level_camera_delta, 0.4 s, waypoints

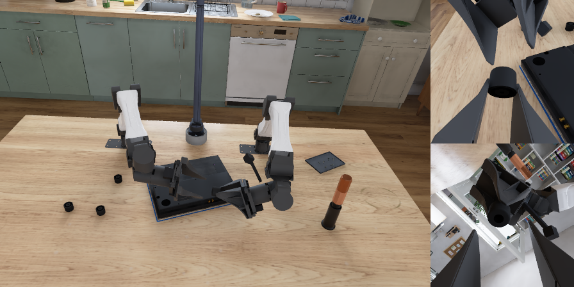R -9 667 694, 99 14 -7, 13 -51 85, 56. L 49 677 688, -94 34 -8, 2 30 95, 28. Camera 850, 3 58 81, 100 -5 0

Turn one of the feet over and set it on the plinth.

R501500500500500500500 L498500500500500500497
